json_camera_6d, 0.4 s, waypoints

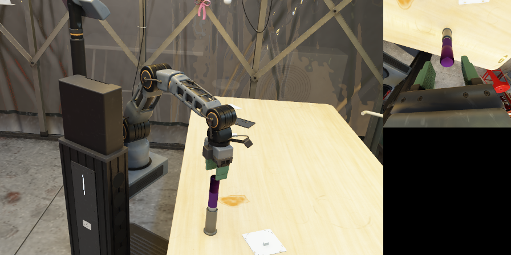R 80 140 1167, -5 91 41, 44 39 -81, 56. Base. Camera 1613, 5 -91 -41
{"arm": {"position": [0.080, 0.140, 1.167], "rotation": [0.898, -0.141, 0.416, 0.437, 0.393, -0.809], "gripper": 0.056}, "base": [0.000, 0.000, 0.000]}

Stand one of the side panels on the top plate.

{"arm": {"position": [0.081, 0.104, 1.150], "rotation": [0.899, -0.140, 0.415, 0.436, 0.393, -0.810], "gripper": 0.056}, "base": [0.000, 0.000, 0.000]}
